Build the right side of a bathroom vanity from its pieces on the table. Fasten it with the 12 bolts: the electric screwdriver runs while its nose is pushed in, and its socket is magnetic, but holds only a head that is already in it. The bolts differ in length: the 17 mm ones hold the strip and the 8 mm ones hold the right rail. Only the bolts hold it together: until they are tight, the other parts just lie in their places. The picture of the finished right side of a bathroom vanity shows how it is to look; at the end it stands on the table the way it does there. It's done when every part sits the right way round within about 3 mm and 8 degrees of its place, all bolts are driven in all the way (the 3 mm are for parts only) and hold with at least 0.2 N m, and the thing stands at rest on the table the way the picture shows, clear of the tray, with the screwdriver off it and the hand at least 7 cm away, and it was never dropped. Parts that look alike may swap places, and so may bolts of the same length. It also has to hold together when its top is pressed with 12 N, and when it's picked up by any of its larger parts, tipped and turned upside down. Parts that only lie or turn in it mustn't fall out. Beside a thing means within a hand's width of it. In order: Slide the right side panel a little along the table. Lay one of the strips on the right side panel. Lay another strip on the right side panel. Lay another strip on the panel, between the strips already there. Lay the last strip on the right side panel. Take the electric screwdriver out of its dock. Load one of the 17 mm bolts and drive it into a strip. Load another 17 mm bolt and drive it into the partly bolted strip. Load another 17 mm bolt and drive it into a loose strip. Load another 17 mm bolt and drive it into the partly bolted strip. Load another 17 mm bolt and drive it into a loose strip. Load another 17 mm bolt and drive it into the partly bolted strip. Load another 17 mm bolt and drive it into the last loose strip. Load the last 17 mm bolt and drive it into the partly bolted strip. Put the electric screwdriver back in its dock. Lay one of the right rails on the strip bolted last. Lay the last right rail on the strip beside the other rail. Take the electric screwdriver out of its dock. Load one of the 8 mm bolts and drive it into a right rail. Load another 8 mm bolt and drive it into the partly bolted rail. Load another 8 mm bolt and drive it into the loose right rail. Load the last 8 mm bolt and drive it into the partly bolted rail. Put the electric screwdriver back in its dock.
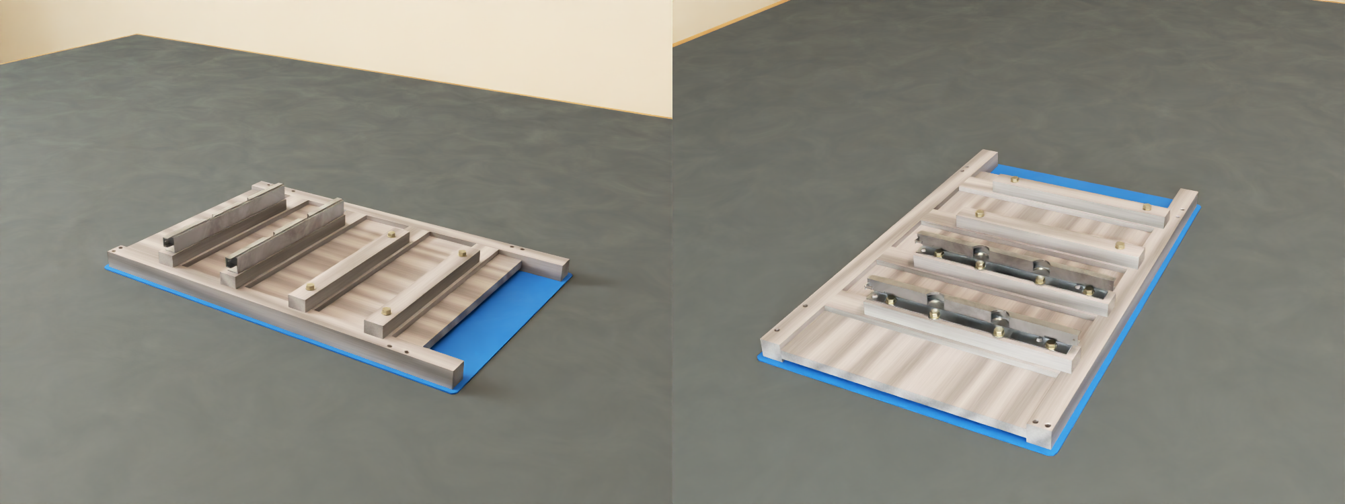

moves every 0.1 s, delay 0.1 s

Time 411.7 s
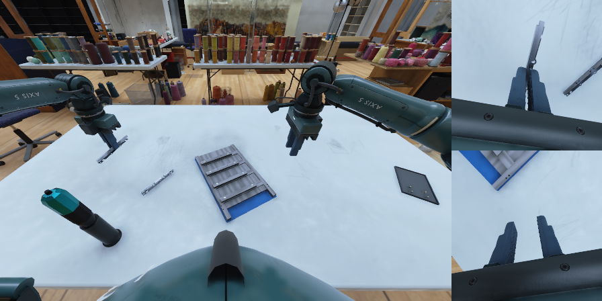C542 R555581340500600499501501600030e608543292 L400592356500600500599500485005e383525283 E500542

R521493498 L547501500500466500500
R509497500 L547501500500465499500e516490513
R502499500 L547501500500465499500
L546501500500465500500
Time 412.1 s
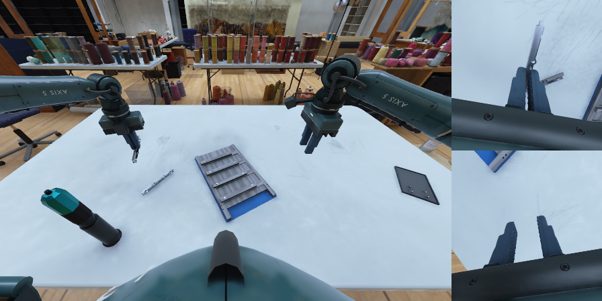C542 R563579339500600499501501600030e613541286 L420592356500600500594500534005e389521288 E500542

L546502500500465500500
L546503501500465500500
L547504501500465499500
L546503501500465499500
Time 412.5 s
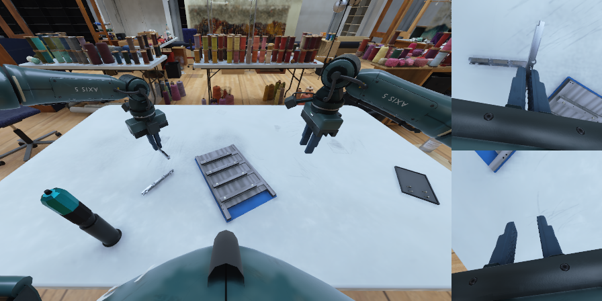C542 R563579339500600499501501600030e613541287 L439593356500600500566500575005e398518295 E500542

L546503501500465500500
L546503501500465500500e534492515
L547504501501465500500
L546503500501466500500
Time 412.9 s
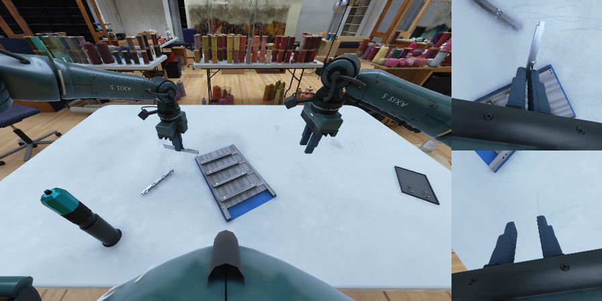C542 R563579339500600499501501600030e613541287 L459595356500600500520500598005e411516301 E500542

L547505500500466499500
L546507500500466499500
L539508501500470499500
L529510500500478500500
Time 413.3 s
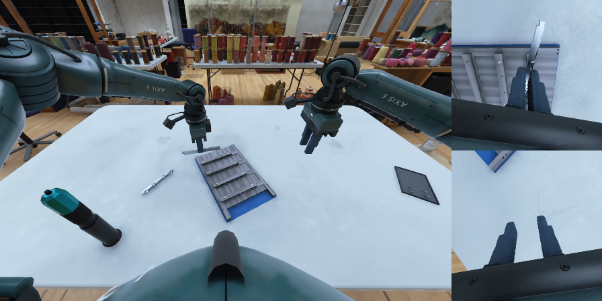C542 R563579339500600499501501600030e613541287 L479597356500600501471499596005e427515306 E500542

L516508500500487500500
hold
R500500500 L501500500
hold
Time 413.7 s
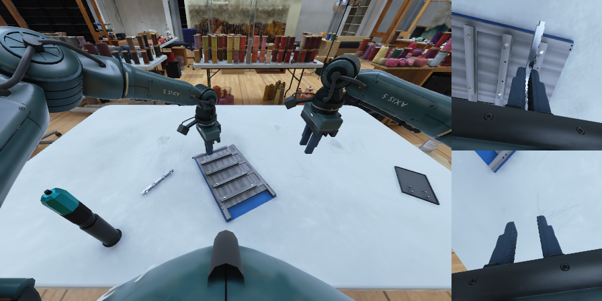C542 R563579339500600499501501600030e613541287 L484600356500600501456499590005e434516308 E500542

hold
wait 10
L502502504
L505505509
L509509513500499500500
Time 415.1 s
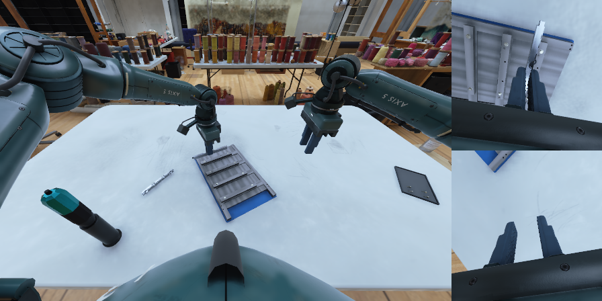C542 R563579339500600499501501600030e613541287 L485600357500600501456499590005e435517308 E500542

L510513516
L509518514
L507522512
L504521508501499500500
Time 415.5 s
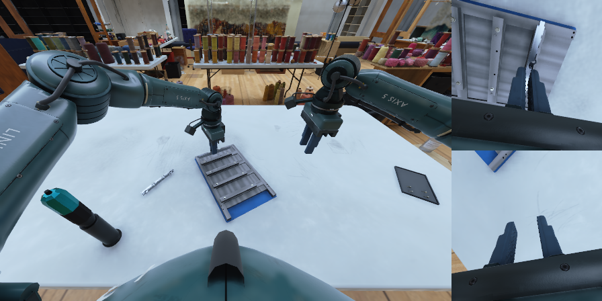C542 R563579339500600499501501600030e613541287 L488605363500600500456500590005e441524310 E500542

L502516504
L501509501
L500504500
hold
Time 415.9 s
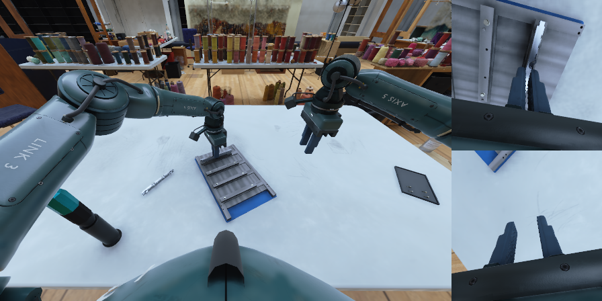C542 R563579339500600499501501600030e613541287 L490612365500600501455499589005e444529311 E500542

hold
hold
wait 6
L500499501499500499500
L501500501
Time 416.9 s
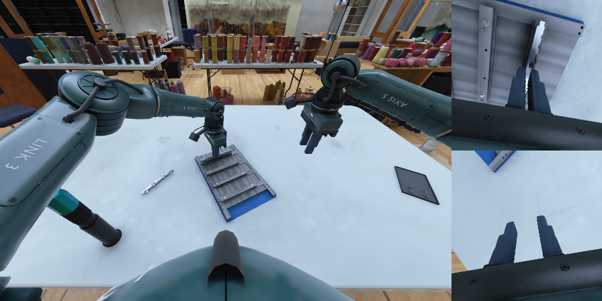C542 R563579339500600499501501600030e613541287 L490613365500600501455499589005e444529311 E500542

L500501500
L500502499
L500503500
L500504500
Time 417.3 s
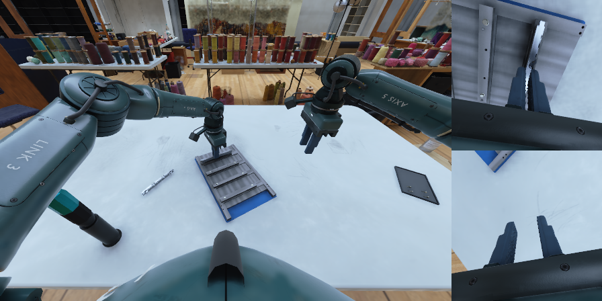C542 R563579339500600499501501600030e613541287 L490613365501600500455500589005e444530312 E500542

L500505500
hold
hold
hold
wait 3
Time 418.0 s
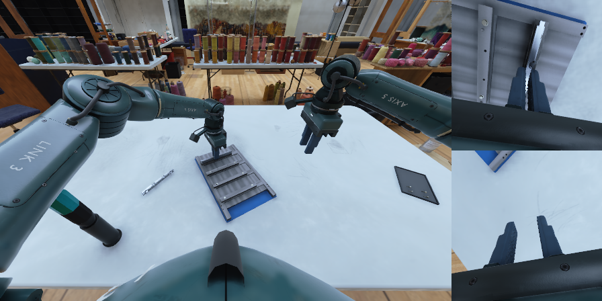C542 R563579339500600499501501600030e613541287 L490614365501600500455500589005e445531312 E500542

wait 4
L500503501500500500515
L500502501500500500513
L500501501
hold
L500498499
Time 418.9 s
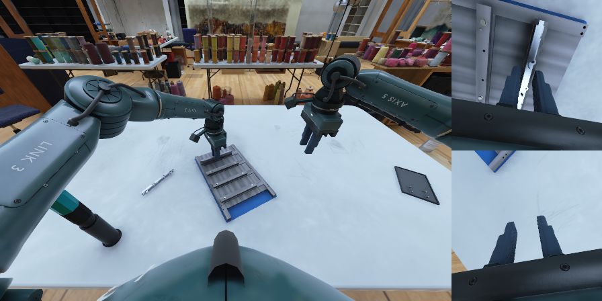C542 R563579339500600499501501600030e613541286 L490614365500600500455500589018e445531312 E500542

hold
L500496500
L499490500
L497482498
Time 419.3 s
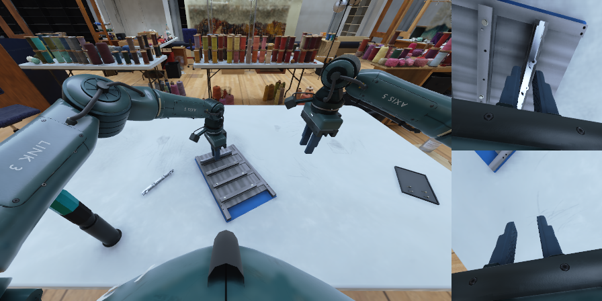C542 R563579339500600499501501600030e613541287 L490613365500600500455500589018e445530312 E500542

L492475496
L490475495
L493485497
hold
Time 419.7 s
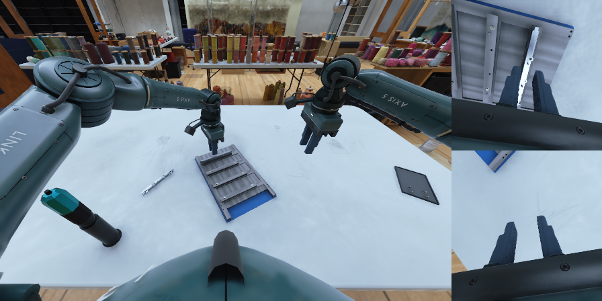C542 R563579339500600499501501600030e613541287 L487604364501600501455500589018e440524310 E500542

hold
hold
hold
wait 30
L499498499500502500540
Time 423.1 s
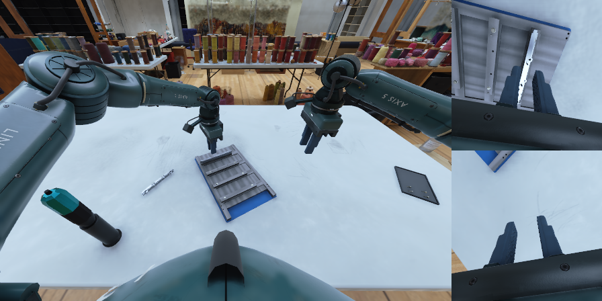C542 R563579339500600499501501600030e613541287 L486603363501600500455500589018e440523310 E500542

L494489498500508500540
L487480497500517500540
L478481495500530499540
L469487493500541499540
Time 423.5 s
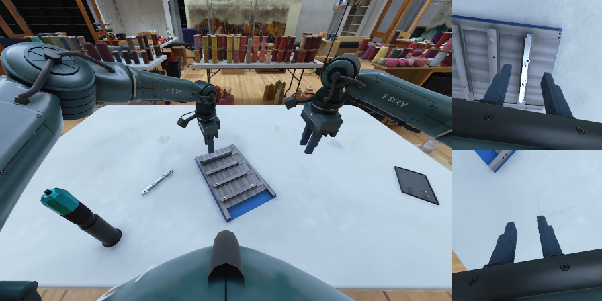C542 R563579339500600499501501600030e613541287 L483598362501600500471500596047e436520309 E500542

L465494491500546500533
L465498490500547500500
L465502491500547500500e467499490
L464503491500548500500
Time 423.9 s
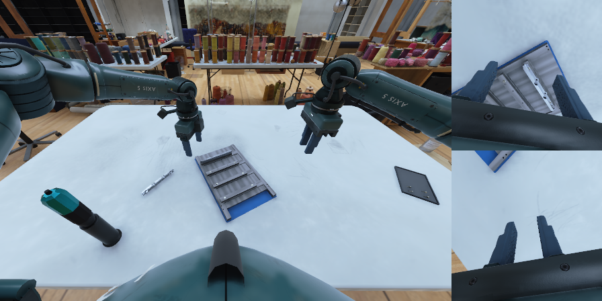C542 R563579339500600499501501600030e613541287 L468596359501600500537500593083e421518306 E500542

L465504491500547500500
L465506491500547500500
L465508491501547500500
L465509491501547500500
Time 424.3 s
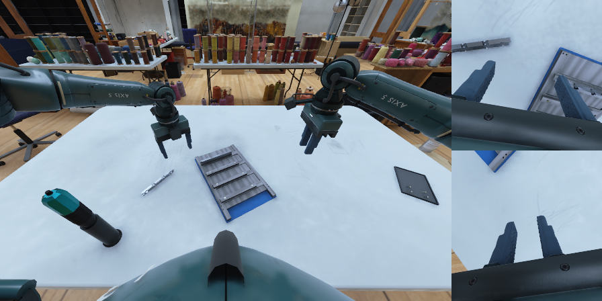C542 R563579339500600499501501600030e613542286 L453598355501600500588499548084e408520301 E500542

L465509491500547501500
L465511491500547501500
L465512491500547500500e477508484
L467514491500545500500
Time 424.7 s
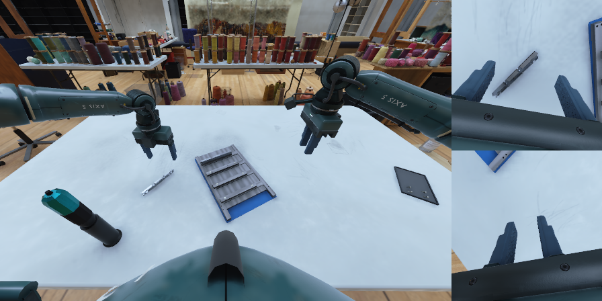C542 R563579339500600499501501600030e613542286 L438602351500600500598500482084e396525295 E500542

L474513493500535500500
L483512495500524500500
L492507498500513500500
hold
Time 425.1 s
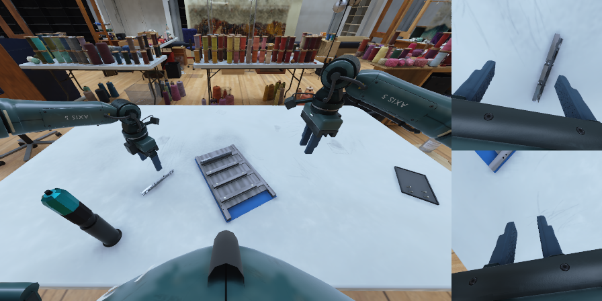C542 R563579339500600499501501600030e613542287 L429607349501600500580499440084e389528290 E500542

hold
L500500500
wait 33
L500500497500500500460
L500502490500499500460
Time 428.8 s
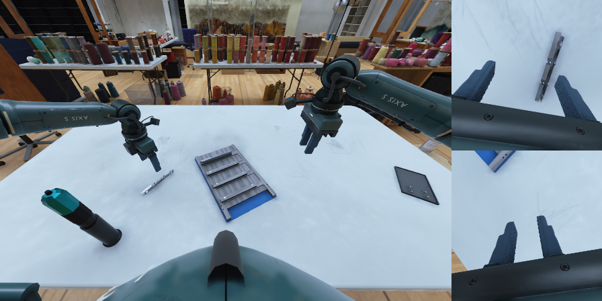C542 R563579339500600499501501600030e613542287 L428608349500600500579500439084e388528290 E500542

L500504482500499500460
L500506476500499500466
L500509474
L500513474
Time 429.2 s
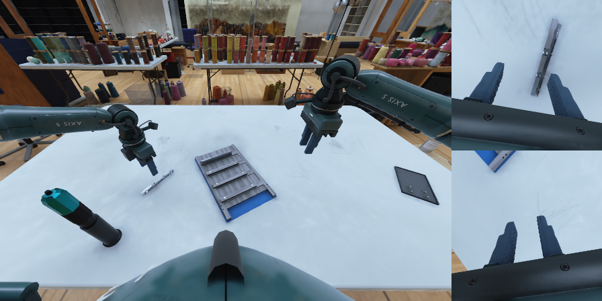C542 R563579339500600499501501600030e613542287 L428609342500600500580500440058e385528286 E500542

L500516475499499500500
L500519479e491513491
L500520485
L500518491
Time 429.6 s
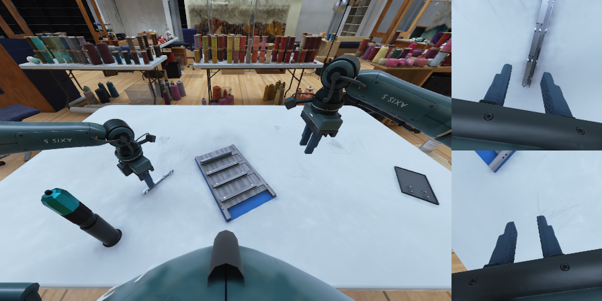C542 R563579339500600499501501600030e613541287 L428615332500600500581500441042e381531282 E500542

L500513496
L500508499
hold
hold
